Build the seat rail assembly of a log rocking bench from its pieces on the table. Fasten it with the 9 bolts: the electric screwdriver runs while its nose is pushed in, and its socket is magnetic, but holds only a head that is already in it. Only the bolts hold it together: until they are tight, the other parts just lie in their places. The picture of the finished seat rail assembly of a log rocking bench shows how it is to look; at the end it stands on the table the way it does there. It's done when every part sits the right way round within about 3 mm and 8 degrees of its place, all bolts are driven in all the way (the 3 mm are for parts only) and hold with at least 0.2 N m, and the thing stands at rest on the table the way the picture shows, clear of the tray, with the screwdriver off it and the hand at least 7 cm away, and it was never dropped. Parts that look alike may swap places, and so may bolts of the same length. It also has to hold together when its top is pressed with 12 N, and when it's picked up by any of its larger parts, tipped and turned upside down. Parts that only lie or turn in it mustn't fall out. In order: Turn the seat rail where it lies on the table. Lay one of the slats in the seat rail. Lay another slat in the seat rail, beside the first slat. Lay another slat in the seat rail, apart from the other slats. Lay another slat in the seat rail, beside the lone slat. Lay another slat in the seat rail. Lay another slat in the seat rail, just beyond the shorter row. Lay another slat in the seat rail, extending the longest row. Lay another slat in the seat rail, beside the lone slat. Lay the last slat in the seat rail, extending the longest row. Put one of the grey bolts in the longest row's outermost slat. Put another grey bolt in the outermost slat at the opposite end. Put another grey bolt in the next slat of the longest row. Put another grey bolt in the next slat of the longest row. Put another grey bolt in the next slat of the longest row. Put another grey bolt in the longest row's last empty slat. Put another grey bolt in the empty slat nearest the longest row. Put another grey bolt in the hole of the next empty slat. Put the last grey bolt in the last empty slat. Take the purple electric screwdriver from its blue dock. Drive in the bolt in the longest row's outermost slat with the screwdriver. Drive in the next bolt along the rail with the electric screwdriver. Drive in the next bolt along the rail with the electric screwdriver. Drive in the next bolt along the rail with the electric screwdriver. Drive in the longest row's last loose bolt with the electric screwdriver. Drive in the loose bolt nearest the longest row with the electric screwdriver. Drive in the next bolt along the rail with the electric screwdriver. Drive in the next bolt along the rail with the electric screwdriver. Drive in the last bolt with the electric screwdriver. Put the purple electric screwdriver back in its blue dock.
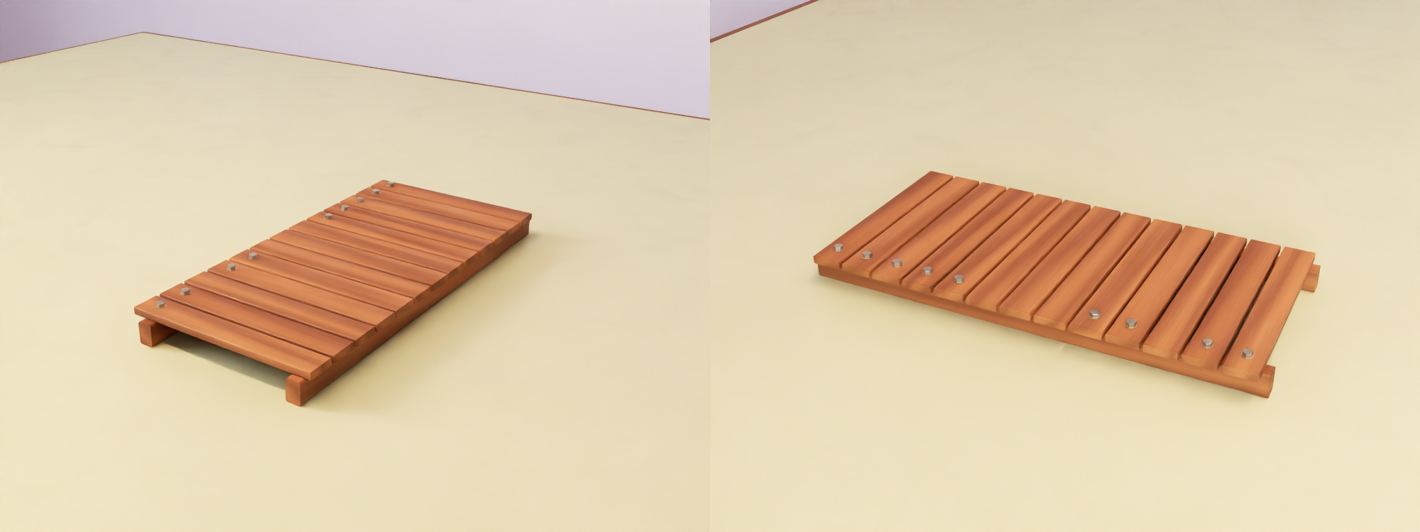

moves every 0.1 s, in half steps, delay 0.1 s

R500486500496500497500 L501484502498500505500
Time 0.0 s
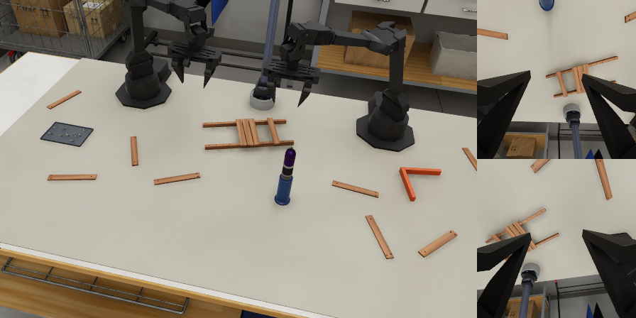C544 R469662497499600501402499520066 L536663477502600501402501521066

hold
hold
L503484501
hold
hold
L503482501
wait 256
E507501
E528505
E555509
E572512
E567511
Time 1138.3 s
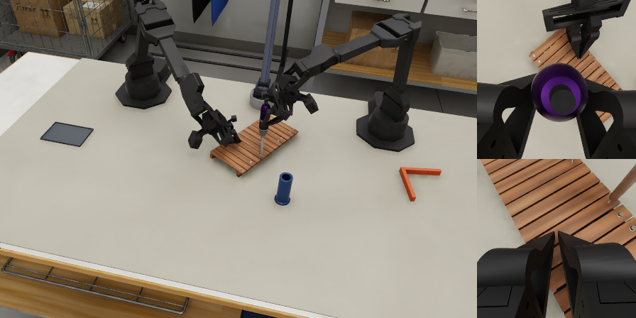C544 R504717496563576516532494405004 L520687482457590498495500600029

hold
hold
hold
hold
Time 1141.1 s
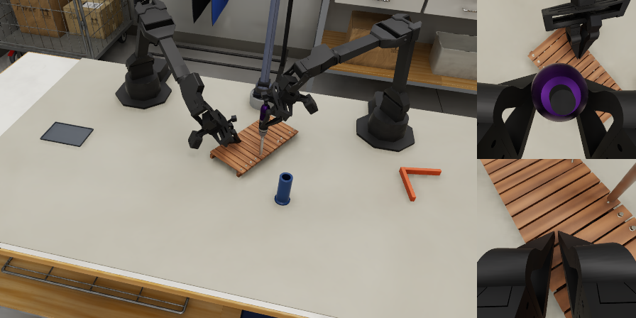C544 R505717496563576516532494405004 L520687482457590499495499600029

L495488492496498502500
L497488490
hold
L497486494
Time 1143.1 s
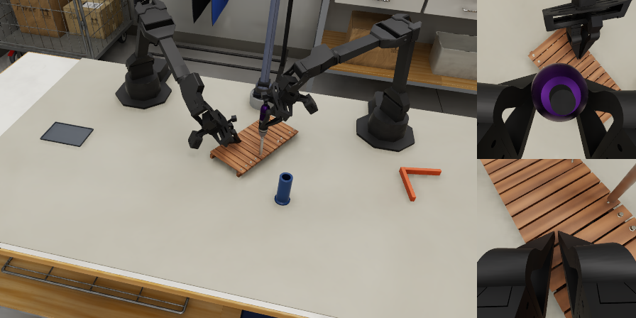C544 R505717496563576516532494405004 L520687482457590499494499600029

hold
hold
hold
hold
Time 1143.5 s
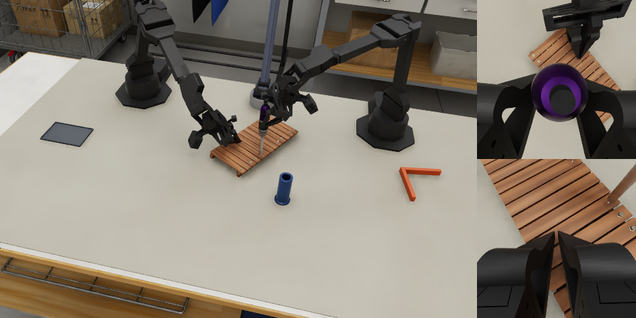C544 R505717496563576516532494405004 L520687482457590499494499600029

hold
hold
hold
hold
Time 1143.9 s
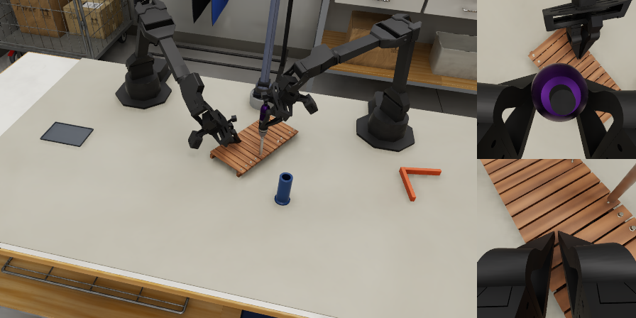C544 R505717496563576516532494405004 L520687482457590498494499600029

hold
hold
hold
hold
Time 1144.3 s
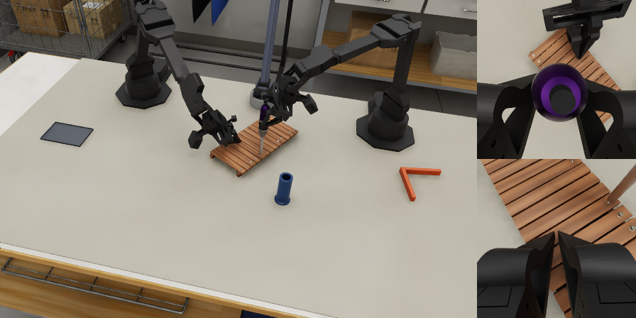C544 R505717496563576516532494405004 L520687481457590498494499600029

hold
hold
hold
hold
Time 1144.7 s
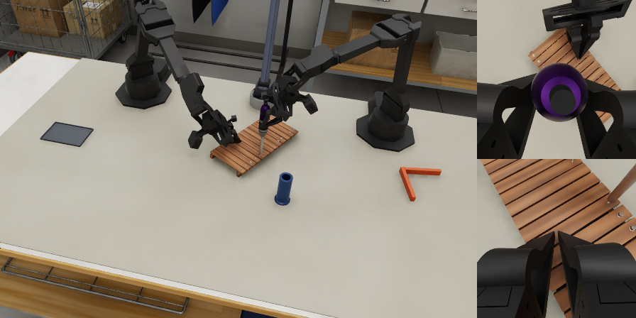C544 R505717496563576516532494405004 L520687481457590498494499600029

hold
hold
hold
hold
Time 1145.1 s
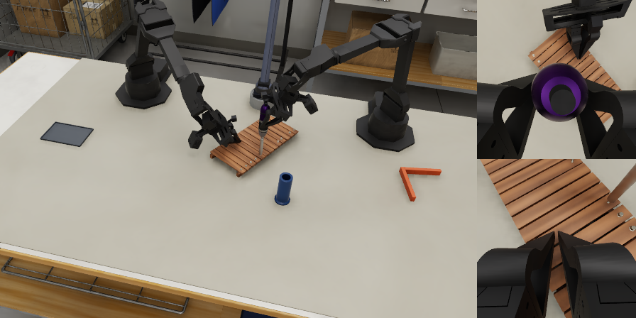C544 R505717496563576516532494405004 L520687481457590498494499600029

hold
hold
hold
hold
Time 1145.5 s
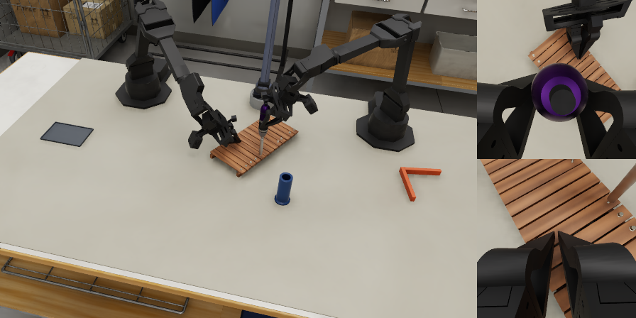C544 R505717496563576516532494405004 L520687481457590498494499600029

hold
hold
hold
hold
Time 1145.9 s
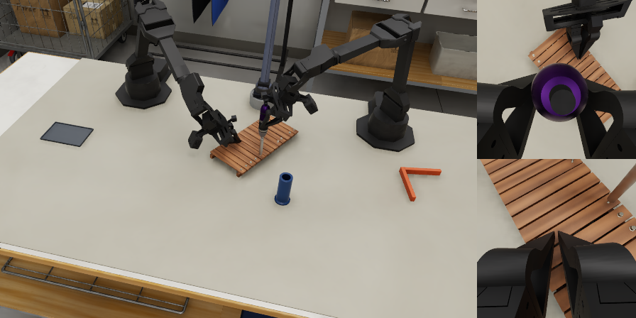C544 R505717496563576516532494405004 L520687481457590498494499600029

hold
hold
hold
hold
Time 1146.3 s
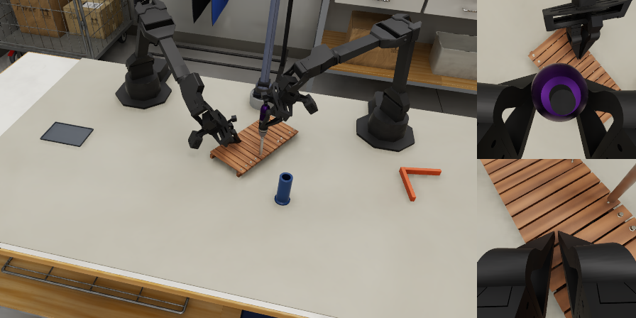C544 R505717496563576516532494405004 L520687481457590498494499600029

hold
hold
hold
hold
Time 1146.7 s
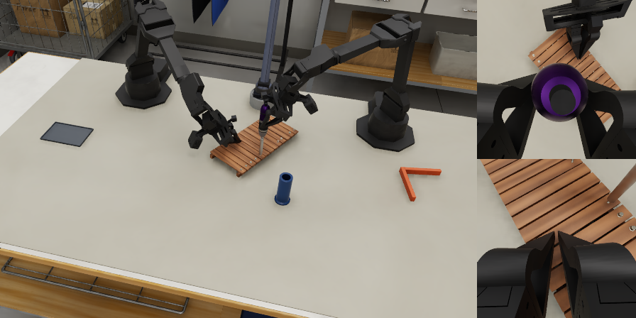C544 R505717496563576516532494405004 L520687481457590498494499600029

hold
hold
hold
hold
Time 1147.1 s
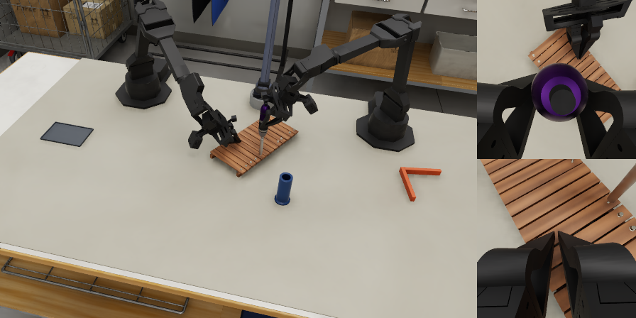C544 R505717496563576516532494405004 L520687481457590498494499600029

hold
hold
hold
hold
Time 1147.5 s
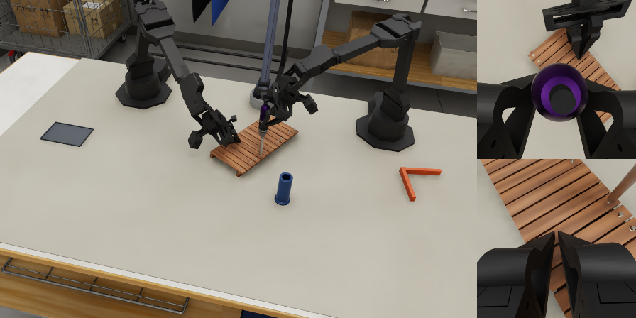C544 R505717496563576516532494405004 L520687481457590498494499600029

R495522509500498504500
R500502504498498500500 L498494496498500502500
R506474497494498497500 L496500498500500500500
R512458499493498495500 L496506498
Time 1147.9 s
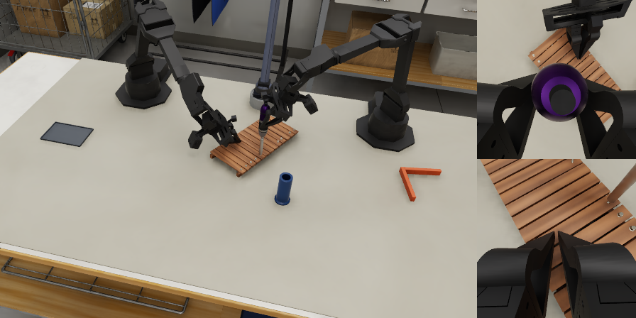C544 R505717496563576516532494405004 L520687481457590498494499600029

R517450504 L496510498502500498500
R528446515 L496508498
R537446526493500495500 L498506498
R546452539 L500504498500500498500
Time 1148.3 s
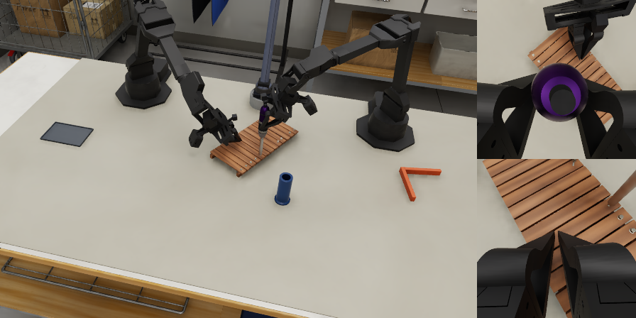C544 R506715497563576516532494405004 L520688481458591499494499600029

R553460549495500494500 L500506498
R556466557495500492500
R558468556
R554480551495502494500
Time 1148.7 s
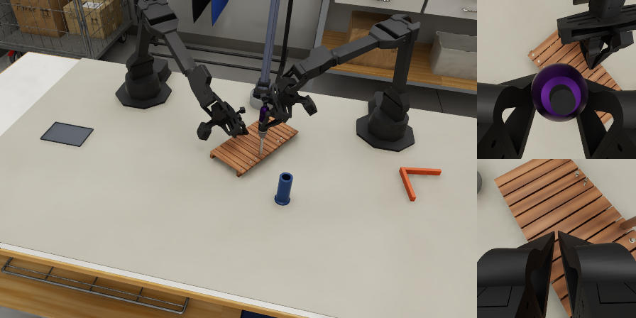C544 R513714506563576517532494405004 L520688481458591499494498600029

R547494543498502496500 L498506498500500500500
R534502533500502498500
R522504520 L500506500500500498500
R513506509500502498500 L502506500
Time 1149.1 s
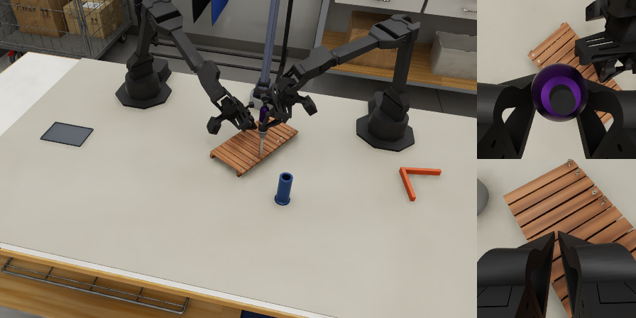C544 R520715513564575516532493406004 L520688481458591499494498600029

R506506501
R504506500
R500508500500500500500
R498510502500498502500
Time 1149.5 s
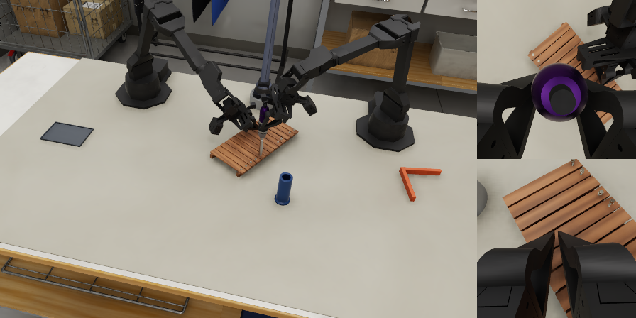C544 R521717514564575516532494405004 L520688481458591499494498600029

R496512502500498504500
R494518505 L500506498
R494520505501498506500
R492522503
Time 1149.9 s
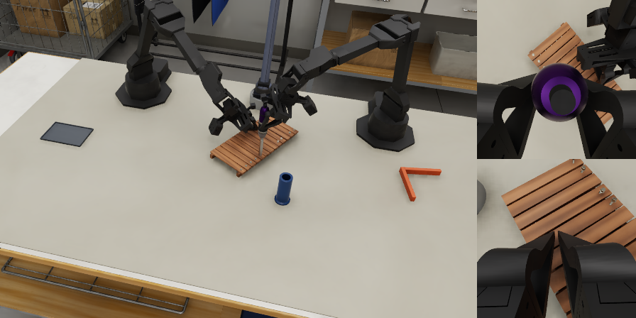C544 R520717514563576516532494405004 L520689481458591499494498600029

hold
hold
hold
L500506498
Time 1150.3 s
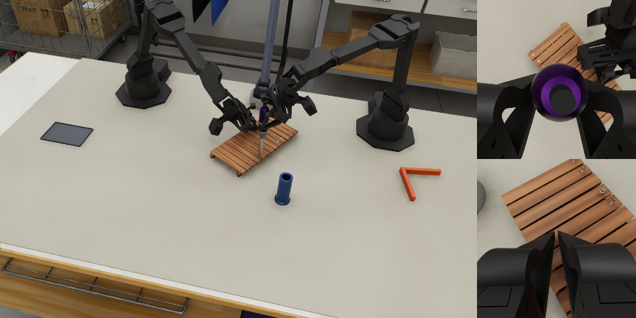C544 R520717514563576516532494405004 L520689481458591499494498600029

L500506500
hold
hold
L500506502
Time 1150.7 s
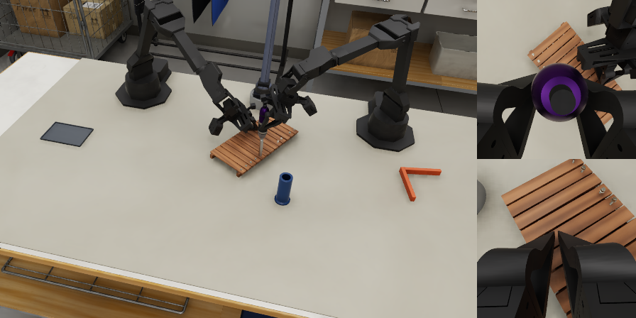C544 R520717514563576516532494405004 L520689481458591499494498600029

L500508502
hold
hold
hold
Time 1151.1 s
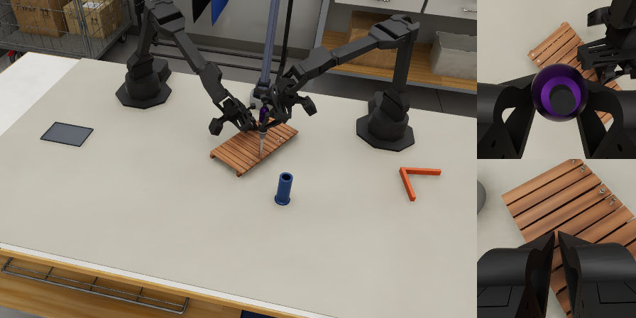C544 R520717514563576516532494405004 L520689481458591499493498600029

L498508502
L498510502
L498510500500502498500
hold
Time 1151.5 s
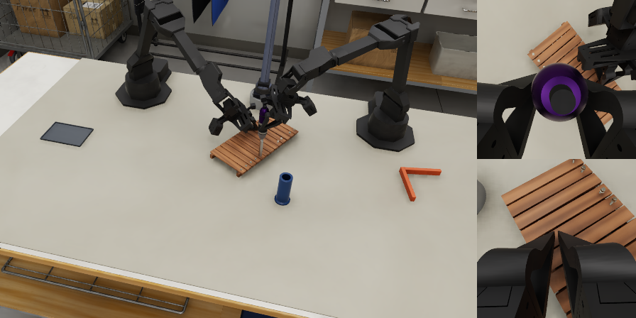C544 R520717514563576516532494405004 L520689481458591499492498600029

hold
L500508500
hold
L502508500500502498500
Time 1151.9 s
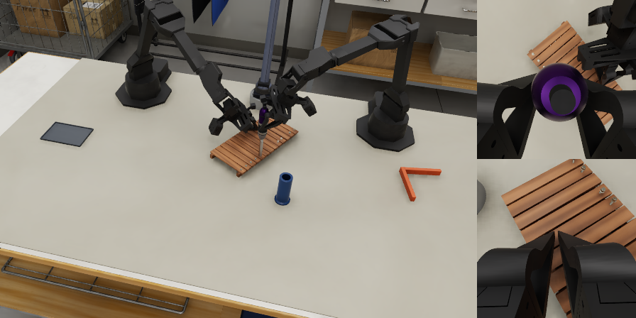C544 R520717514563576516532494405004 L520690481458591499493498600029

hold
hold
L502510502
hold
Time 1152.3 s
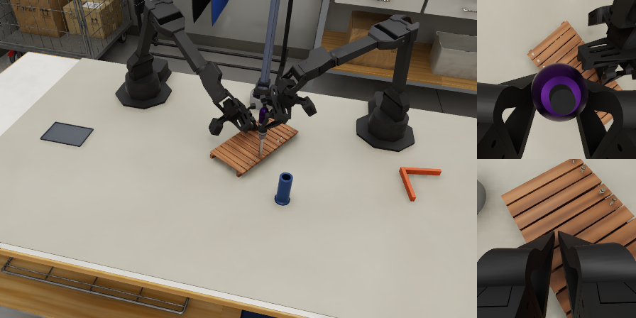C544 R520717514563576516532494405004 L520690481458591499493498600029

hold
hold
hold
hold
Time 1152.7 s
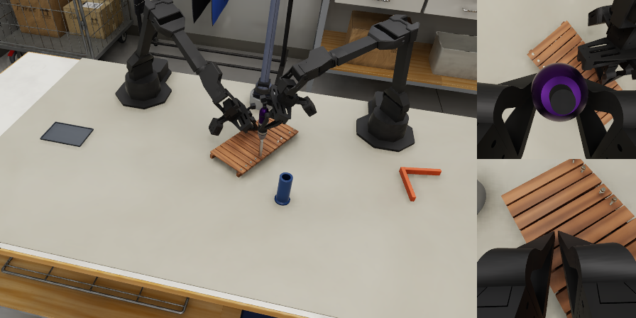C544 R520717514563576516532494405004 L520690481458591499493498600029

hold
hold
hold
hold
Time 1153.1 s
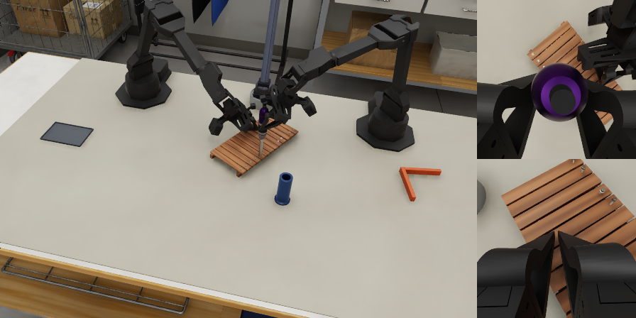C544 R520717514563576516532494405004 L520690481458591499493498600029

hold
hold
hold
hold
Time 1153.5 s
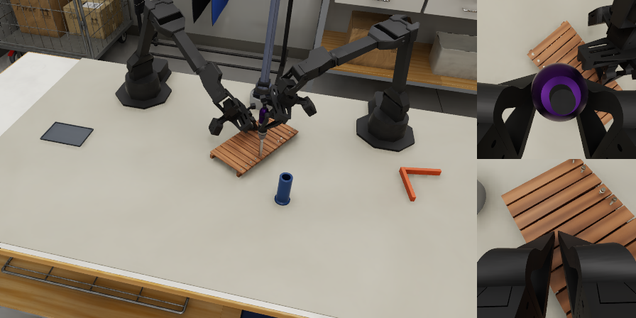C544 R521717514563576516532494405004 L520690481458591499493498600029

hold
hold
hold
hold
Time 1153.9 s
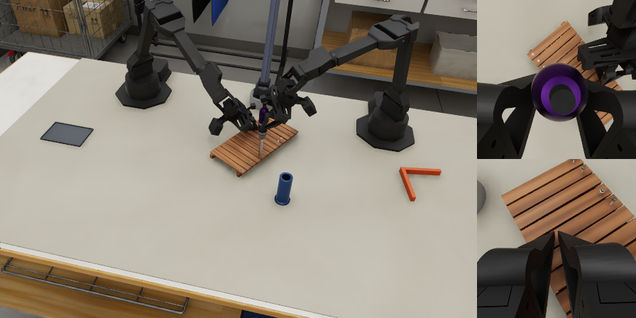C544 R521717514563576516532494405004 L520690481458591499493498600029

hold
hold
hold
hold
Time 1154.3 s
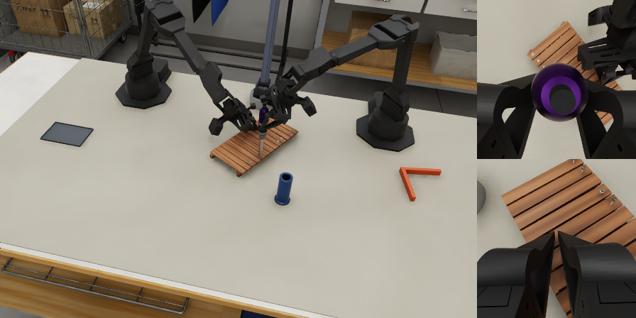C544 R521717514563576516532494405004 L520690481458591499493498600029

hold
hold
hold
hold
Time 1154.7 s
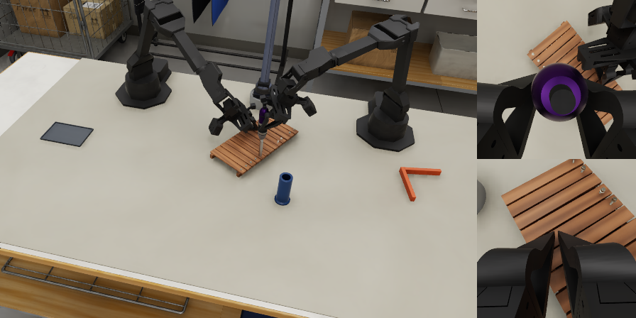C544 R521717514563576516532494405004 L520690481458591499493498600029

hold
hold
hold
hold
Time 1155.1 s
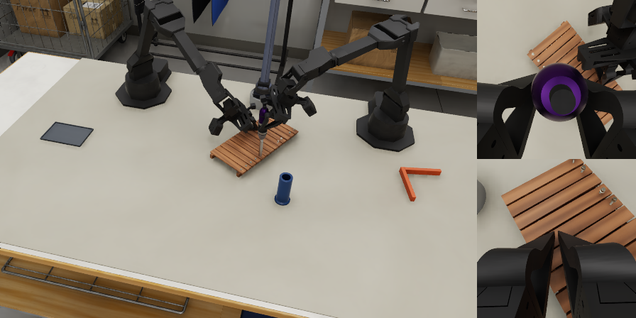C544 R521717514563576516532494405004 L520690481458591499493498600029

hold
hold
hold
hold
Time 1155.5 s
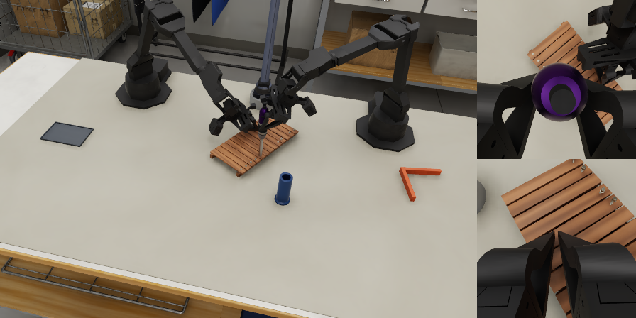C544 R521717514563576516532494405004 L520690481458591499493498600029

hold
hold
hold
hold
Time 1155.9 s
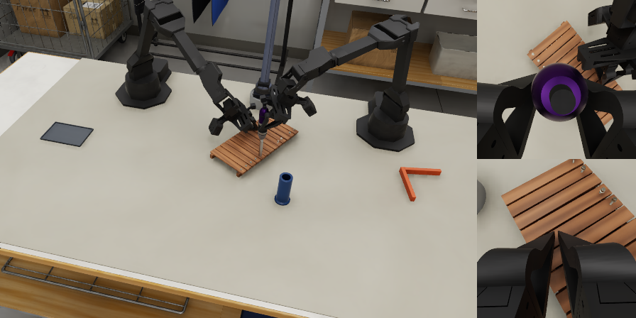C544 R521717514563576516532494405004 L520690481458591499493498600029

hold
hold
hold
hold
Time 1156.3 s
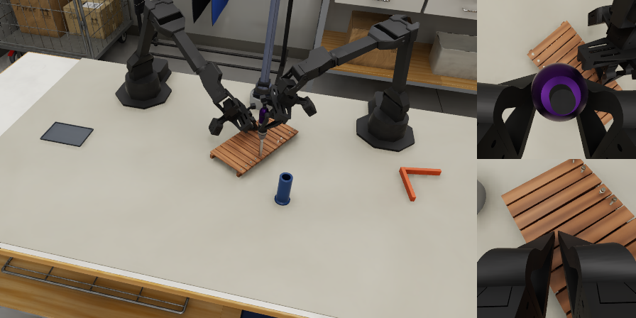C544 R521717514563576516532494405004 L520690481458591499493498600029

hold
hold
hold
hold
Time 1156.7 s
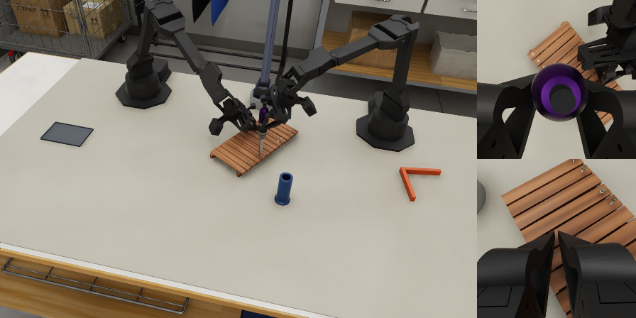C544 R521717514563576516532494405004 L520690481458591499493498600029

hold
hold
hold
hold
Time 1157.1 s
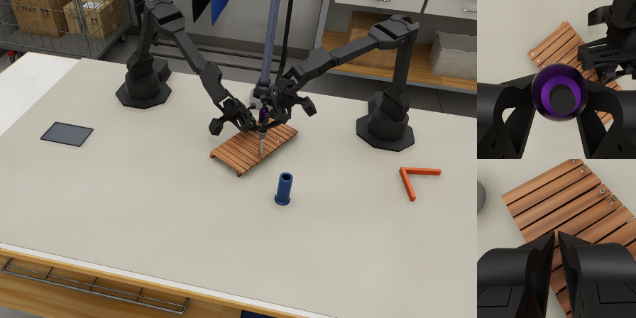C544 R521717514563576516532494405004 L520690481458591499493498600029

hold
hold
hold
hold
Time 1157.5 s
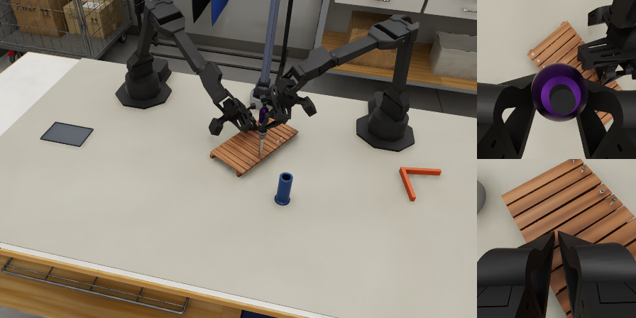C544 R521717514563576516532494405004 L520690481458591499493498600029

L500504500
L498478498498500504500
L496452496495500511500
L496440496
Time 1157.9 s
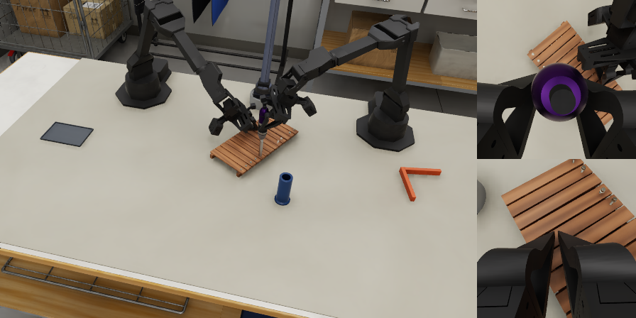C544 R521717514563576516532494405004 L520689481458591499493498600029

L496436496495498511500
L496424498
L498416504495500511500
L507416513
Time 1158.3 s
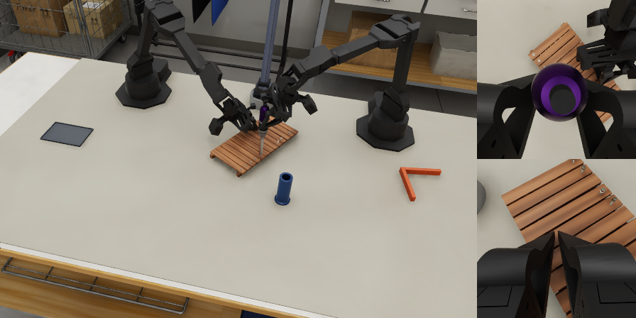C544 R521717514563576516532494405004 L520687481459591498493498600029

L521422526495502511500
L537430544
L555446561
L564460572495502511500
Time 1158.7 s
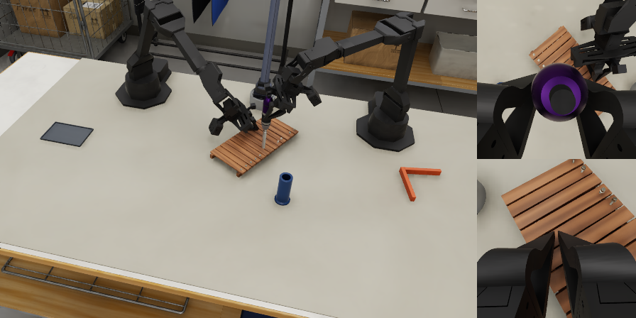C544 R521717514563576516532494405004 L524680485458591498493499600029

L562468570
L550478559
L537486544
L521488528
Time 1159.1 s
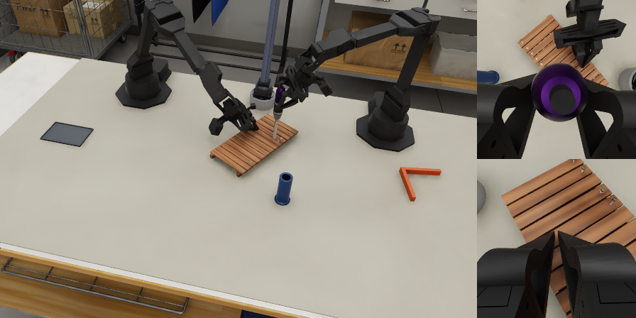C544 R521717514563576516532494405004 L533679495456590498494500600029

L509486513
hold
hold
L500474500
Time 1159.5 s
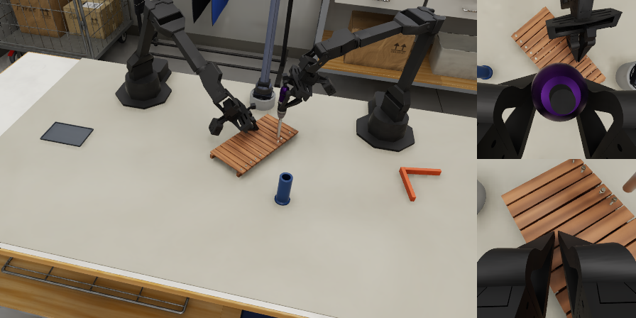C544 R521717514563576516532494405004 L536682498457590498494500600029

hold
hold
hold
hold
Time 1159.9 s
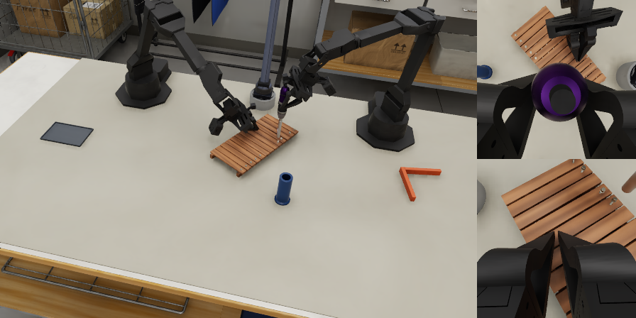C544 R521717514563576516532494405004 L536682498457590498494500600029

hold
hold
hold
hold
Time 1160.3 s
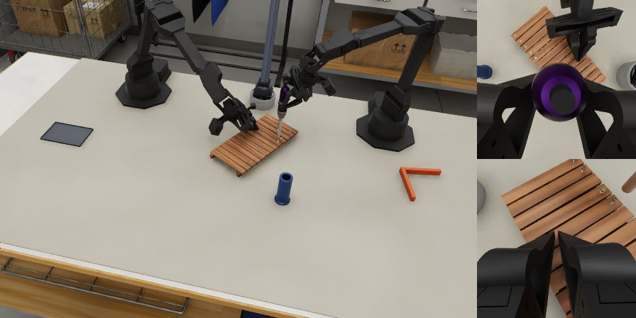C544 R521717514563576516532494405004 L536682498457590498494500600029

L498472500
hold
hold
hold
